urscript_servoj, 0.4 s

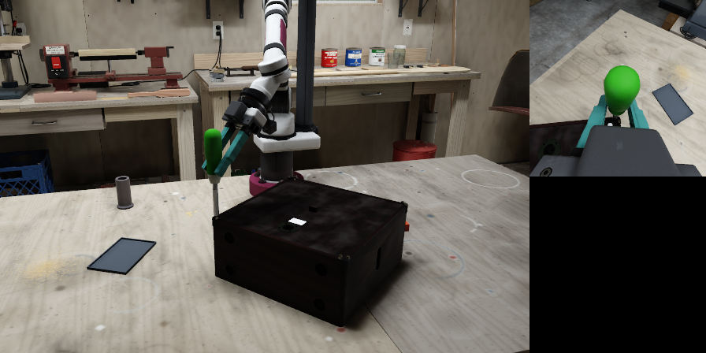R joints 17 21 104 -69 39 78, 449 -259 249, 35 -61 -72, -87 -50 0, 29. Camera 1333 -389 553, -91 24 -34, 26 97 0
servoj([0.2979, 0.3614, 1.8228, -1.2060, 0.6882, 1.3557])
rq_move(162)

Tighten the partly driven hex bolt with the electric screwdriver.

servoj([0.3018, 0.3229, 1.8424, -1.1912, 0.6979, 1.3257])
rq_move(255)
